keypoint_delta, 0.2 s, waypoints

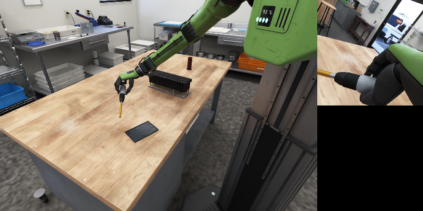R -209 470 883, -37 92 -14, -90 -39 -20, 26, tips 15 23 124, 24 65 126, 6 64 125, -10 43 55. Base. Camera 606, 0 54 84, 100 0 0

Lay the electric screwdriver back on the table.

R505519507498494477522510495t503522494i498487496m500493497r500500501 B500500500
